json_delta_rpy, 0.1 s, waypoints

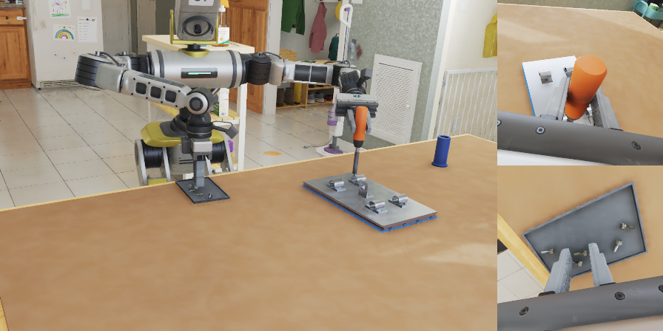R 483 -100 786, 0 0 -100, 100 -10 0, 25. L 570 314 929, 86 -31 -40, -34 -94 0, 30. Base. Camera 1709 -435 1285, -88 34 -34, 34 94 4

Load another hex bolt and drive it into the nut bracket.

{"right": {"position": {"x": 0.2, "y": 0.3, "z": 0.5}, "rotation": {"roll": 0.6, "pitch": -0.1, "yaw": 0.1}}, "left": {"position": {"x": 0.5, "y": -0.6, "z": -3.0}, "rotation": {"roll": 0.0, "pitch": 0.1, "yaw": 0.8}, "grip": 0.18}}
